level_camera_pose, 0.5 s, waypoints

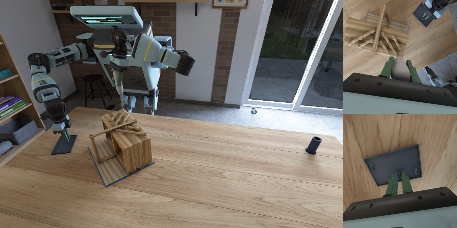R -585 672 794, 0 100 0, -15 0 99, 12. L -268 364 856, -20 97 -14, -61 -1 80, 33. Base. Camera 1468, 0 54 84, 100 0 0
R354668448500600500485500599012 L433591464480597486439499580033 B500500500

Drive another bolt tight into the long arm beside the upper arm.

R357672449500600500485500599012 L433591464480597486440499580000
